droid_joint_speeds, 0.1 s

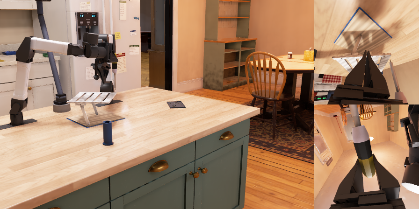R joints 46 12 87 -1 39 -7, 322 151 311, -12 99 -9, -99 -12 0, 27. L joints 47 -27 113 71 90 -17, 204 165 179, 27 -29 -92, 88 45 12, 3. Camera 1772 -1031 548, -67 70 -25, 72 69 0

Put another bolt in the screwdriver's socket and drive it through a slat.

[0.00, 0.00, 0.00, 0.00, 0.00, 0.00, 0.77, 0.49, 0.24, -0.09, -0.16, 0.57, -0.71, 0.96]
